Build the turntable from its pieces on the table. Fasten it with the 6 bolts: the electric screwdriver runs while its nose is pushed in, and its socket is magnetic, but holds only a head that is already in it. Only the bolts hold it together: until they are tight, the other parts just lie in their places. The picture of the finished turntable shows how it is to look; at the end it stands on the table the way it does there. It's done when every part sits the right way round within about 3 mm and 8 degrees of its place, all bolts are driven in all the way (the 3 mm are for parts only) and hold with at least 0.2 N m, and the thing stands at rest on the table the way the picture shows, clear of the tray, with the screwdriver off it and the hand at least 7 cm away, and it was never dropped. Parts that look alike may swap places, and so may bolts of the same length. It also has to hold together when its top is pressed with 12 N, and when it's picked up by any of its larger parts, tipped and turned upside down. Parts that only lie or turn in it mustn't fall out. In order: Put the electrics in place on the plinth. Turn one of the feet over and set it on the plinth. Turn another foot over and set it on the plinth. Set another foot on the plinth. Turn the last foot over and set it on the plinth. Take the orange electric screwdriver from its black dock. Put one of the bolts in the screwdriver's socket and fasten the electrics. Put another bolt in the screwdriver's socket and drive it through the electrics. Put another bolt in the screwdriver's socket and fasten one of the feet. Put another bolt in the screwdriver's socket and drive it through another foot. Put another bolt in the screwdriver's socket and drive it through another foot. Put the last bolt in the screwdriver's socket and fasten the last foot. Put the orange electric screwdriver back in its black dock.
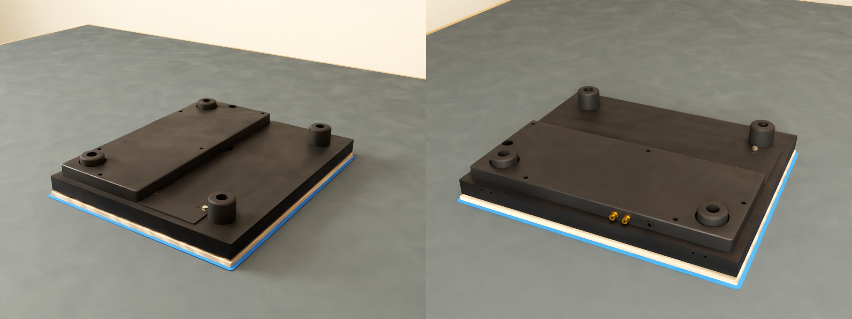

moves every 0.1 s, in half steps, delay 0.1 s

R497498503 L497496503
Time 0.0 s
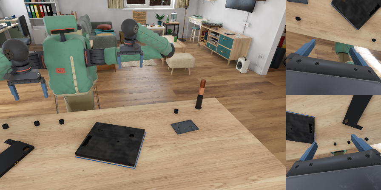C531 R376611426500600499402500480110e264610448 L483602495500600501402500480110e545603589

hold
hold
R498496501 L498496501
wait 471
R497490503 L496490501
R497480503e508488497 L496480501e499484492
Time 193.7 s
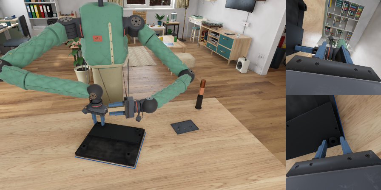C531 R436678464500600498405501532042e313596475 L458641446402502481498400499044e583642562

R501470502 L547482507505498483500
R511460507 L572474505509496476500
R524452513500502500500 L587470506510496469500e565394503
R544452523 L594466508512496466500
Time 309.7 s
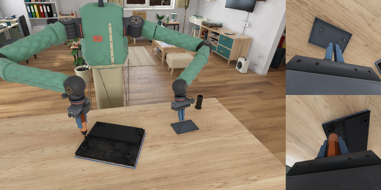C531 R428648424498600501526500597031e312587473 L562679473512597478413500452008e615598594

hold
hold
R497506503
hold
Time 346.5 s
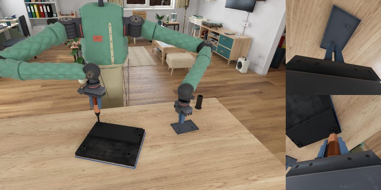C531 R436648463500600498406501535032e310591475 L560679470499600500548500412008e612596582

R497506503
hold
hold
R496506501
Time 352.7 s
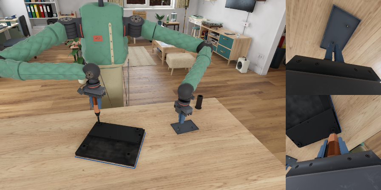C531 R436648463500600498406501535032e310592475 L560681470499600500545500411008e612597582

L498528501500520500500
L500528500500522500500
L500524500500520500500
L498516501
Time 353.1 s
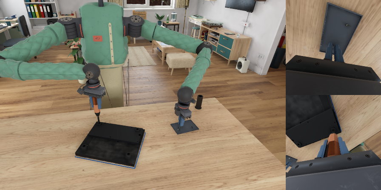C531 R436648463500600498406501535032e310592475 L561686470499600500533501406008e611599581

L496510501500504500500
L498506501
L498506501
L498502501
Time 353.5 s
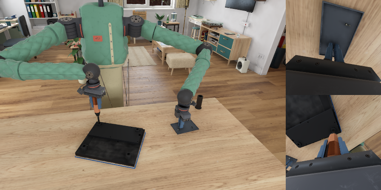C531 R436648463500600498406501535032e310592475 L560689470499600501530501405008e611600580

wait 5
L498498501500500500492
hold
hold
hold
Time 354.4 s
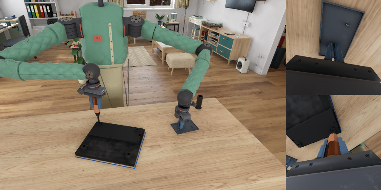C531 R436648463500600498406501535032e310592475 L560689470499600500530501405006e611600580

hold
hold
hold
hold
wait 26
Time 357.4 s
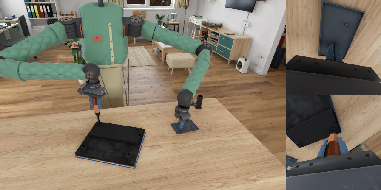C531 R436648463500600498406501535032e310592475 L560690470499600500530501405002e611600580

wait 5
L499494503
R499502503 L499490503
R499494503 L496480501498500501500
R498484501 L494470500
R500470500 L489464498496500506500e502490493
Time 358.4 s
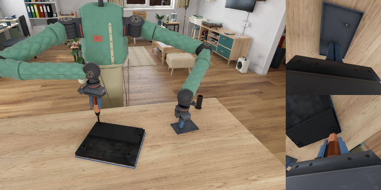C531 R436647463500600498406500535032e310591474 L560687470498600500530500405002e611599581

R508454499 L482462496494498513500
R527446497 L473466490493498522500
R548446492 L465472485491498529500
R569450486 L456478484488496532500
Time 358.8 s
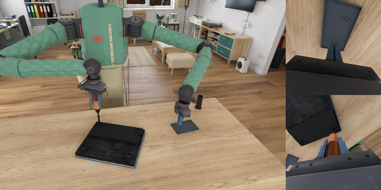C531 R440639462500600498406500535031e316587471 L556681468487599495531500405002e613597583

R583454482 L454478482487496534500
R591456481e598480466 L453476480485496535500
R589458482 L453474480485498535500
R587458482 L452474483485496535500
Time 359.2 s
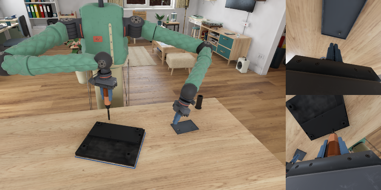C531 R458631458500600499406500535031e334583465 L547677463464592485534498406002e613599587

R587456482 L452474483487496536500
R588454484 L454472482487496536500e493520498
R586454485 L455470482485498535500
R586454485 L454472482485496535500
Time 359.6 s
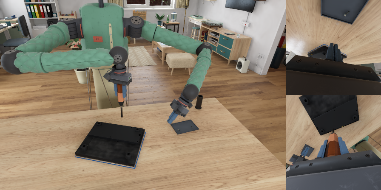C531 R477622455500600499406500535031e354578461 L538672459443578476537498407002e613602589

R588458484 L452472483485496535500
R589456482 L453470480485496535500
R586456480 L455472482487496534500
R583460482 L455472482487498534500
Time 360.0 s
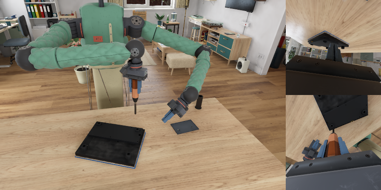C531 R496614451500600499406500535031e373572460 L528666455426558467539498408002e611609590

R578466486 L455470482487498534500
R562476491 L455472482485496535500
R544490493 L459474485487496534500
R521502495 L466476488489496529500
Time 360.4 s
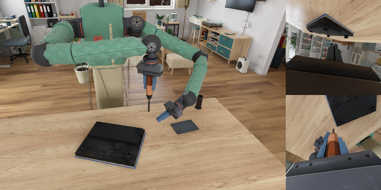C531 R511609448500600499407500535031e387569462 L520661451415535461542499409002e607620590

R508506497 L471476489490498525500e472552493
R498506501 L480482492493498517500
R497502503 L488490496495498510500
R498500505 L494496500
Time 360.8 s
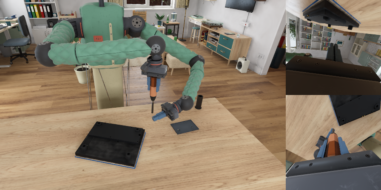C531 R513611447500600499406501535031e388570462 L515658449411519457543500410002e603627591

R499498504
hold
R496496501
R496496501
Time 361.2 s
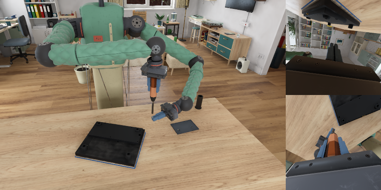C531 R514612447500600498406500535031e388570462 L515658449411517457544500410002e603627591

hold
hold
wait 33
R497498503
R499504504
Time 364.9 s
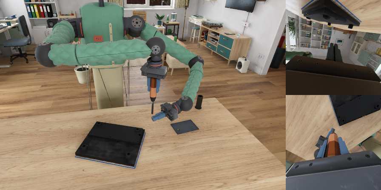C531 R513612447500600498406500535031e388570462 L515658449411518457544500410002e603627591

R501512508
R501516510
R501516508
R500512506
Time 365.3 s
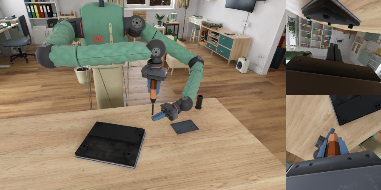C531 R514616448500600498406500535031e389572462 L515658449411518457544500410002e603627591

R498508505 L498494501
R497504503
R496502501
R496500501
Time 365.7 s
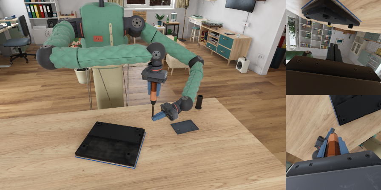C531 R514618449500600498406501535031e389574462 L515658448411518457544500410002e603627591

R496500501
hold
hold
R499496503
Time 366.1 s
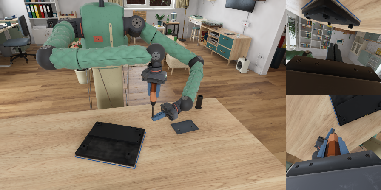C531 R514619448500600498406501535031e388574462 L515658448411518457544500410002e603627591

hold
hold
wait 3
R496496501500502500500
R496496501500510500500
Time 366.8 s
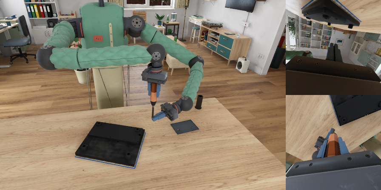C531 R514619448500600498407500535031e389574462 L515658448411518457544500410002e603627591

R496496501500520500500
R496496501500530500500
R498496501501538502500
R499496503501540502500
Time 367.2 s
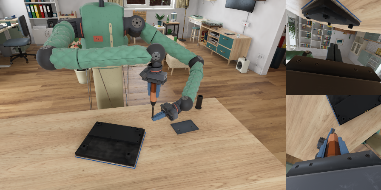C531 R514619448500600499416500554031e389574462 L515658448411518457544500410001e603627591

R497496503498540501500 L499496503
R497496503498540501500
R496496501500540500500
R496496501500538500500
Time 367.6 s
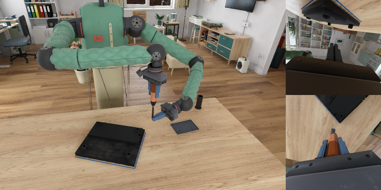C531 R514619449499600499432500574031e389575462 L515658448411518457544500410002e603627591

R496496501500540500500
R497496503499540503500
R497494503499540503500e518514504
R497496503498538501500
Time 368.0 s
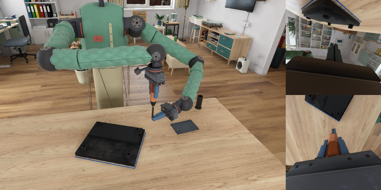C531 R514619449498600499457500590031e389576462 L515658448411518457544500410002e603627591

R497496503500540500500
R496494501501540502500
R497494503501540502500
R497496503500540500500
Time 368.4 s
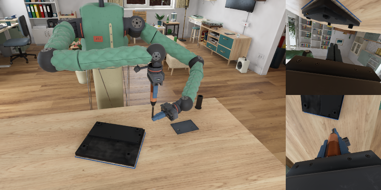C531 R515619449498600500485500599031e389577462 L515658448411518457544500410001e603628591

R497496503500540500500
R497496503501540502500
R497496503501536502500
R497498503501528502500
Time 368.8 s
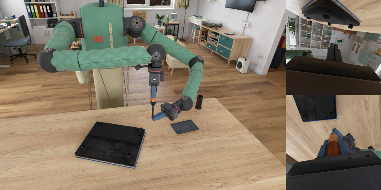C531 R515619449498600500517501599031e389578463 L515658449411518457544500410001e603628591

R497498503500518500500
R497496503500510500500
hold
R496496501
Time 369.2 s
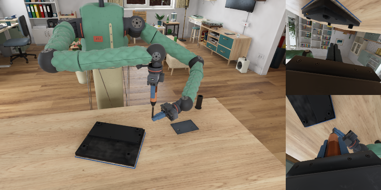C531 R515619449498600500526501597031e389578463 L515658449411518457544500410001e603628591

hold
hold
hold
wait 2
L497496503500500500515
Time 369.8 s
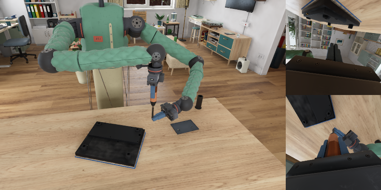C531 R515619449498600500526501597031e389578463 L515658448411518457544500410001e603628591

L497496503500500500508
L498496501
hold
hold
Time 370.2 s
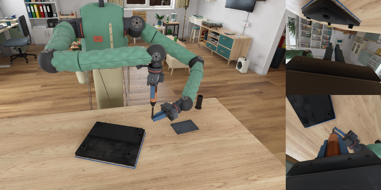C531 R515620449498600500526501597031e389578463 L515658448411518457544500410009e603628591

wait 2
R497492503 L499496503
R497490503 L504496505
R497486503 L512494509499502498500
R495484504 L519494512501502496500
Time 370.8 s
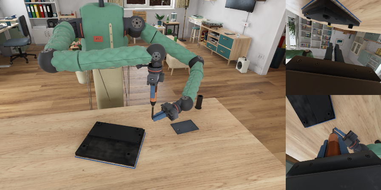C531 R514619449498600500526500597031e389578463 L516658449411518458543500410009e604627591

R485490505 L526498514500504489500
R472504505 L529504517500508483500
R460524506 L529510515500512477500
R447540506 L527516512500514470500
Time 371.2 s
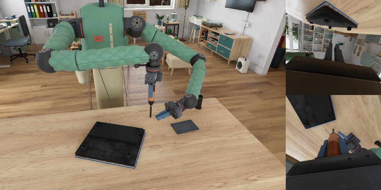C531 R508622450498600500526501597031e384579462 L523659452412530463537495407009e607621592

R439550508 L529516509501516466500
R438552511 L527518512503518465500
R446544510 L527518512503518465500
R456534507 L529518511501516466500e501472468
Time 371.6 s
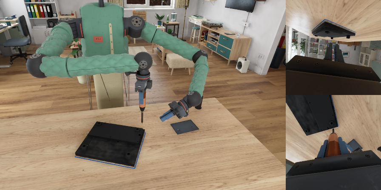C531 R498632451498600500525501597031e372586461 L528663454417549473525489404009e609614589

R470518506 L532518512501516466500
R483510506 L532518512502516463500
R492502503 L529516511502516463500
L529514509501516466500
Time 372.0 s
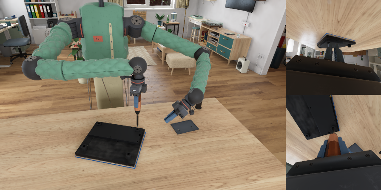C531 R494636452498600500525501597031e368588462 L535668456430569483510486402009e610608585

R498496501 L532516512501518466500
R499498503 L532516512503518465500
L530516513503516465500
L531516510500516464500
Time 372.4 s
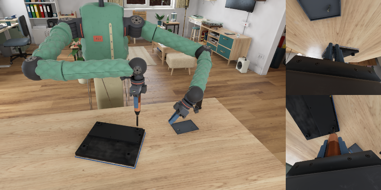C531 R494636451498600500526501597031e368588462 L542672458447584491494486401009e610604582

L533516510500516464500
L533514510503516465500
L533512510503516465500
L531512510501516466500
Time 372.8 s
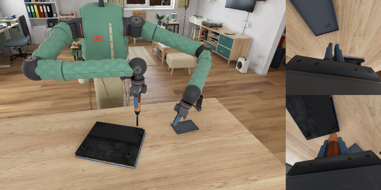C531 R494636451498600500526501597031e368588462 L550676460469595497480491403009e610602579

L531512510501516466500
L530510508501516468500e492494471
L528510507501514472500
L523506505500510477500
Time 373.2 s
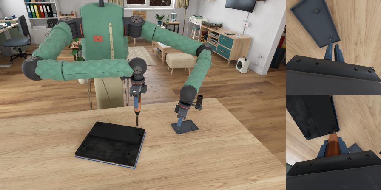C531 R494636451498600500526501597031e368588462 L557679461491600500467497405009e610599576

L513504506501506485500
L506498504501504491500
hold
hold
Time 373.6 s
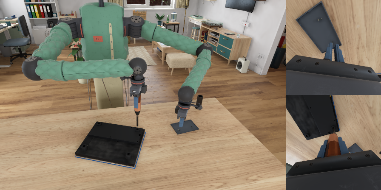C531 R494636451498600500526501597031e368588462 L559679462499600501464500407009e609599575

hold
hold
hold
hold
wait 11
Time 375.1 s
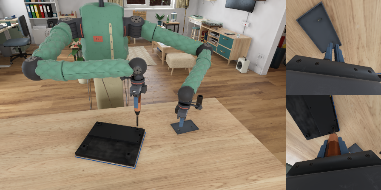C531 R494636451498600500526501597031e368588462 L559679462499600501464501407009e609599575

hold
hold
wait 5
R496496501
R496498501
